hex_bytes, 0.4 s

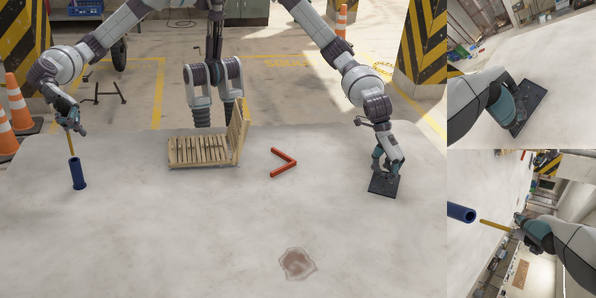R -531 701 1186, -10 37 -92, 99 5 -9, 0, tips 84 117 98, 32 65 105, 7 54 91. L 576 938 1270, -12 99 -1, -59 -6 81, 0, tips 25 -50 133, 28 -66 135, 9 -55 82. Base. Camera 966, 0 54 84, 100 0 0

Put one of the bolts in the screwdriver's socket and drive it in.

6E69367B077E7AE7D2FFF8008008008008008008008008008C789F7157B384C866FFF800800800800800800800800800800800800
